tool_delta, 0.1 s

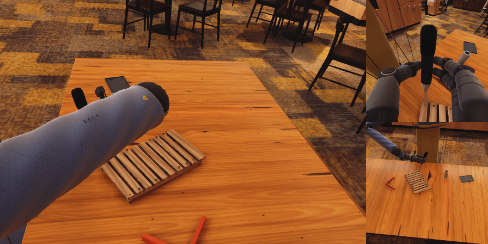R -237 529 724, -63 47 62, 70 0 72, 23, tips 0 -23 176, 15 22 178, -15 23 177. Base. Camera 708, 6 58 81, 100 -10 0

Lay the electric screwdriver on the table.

R500500499500500500485t500521492i500481493m500483494 B500500500
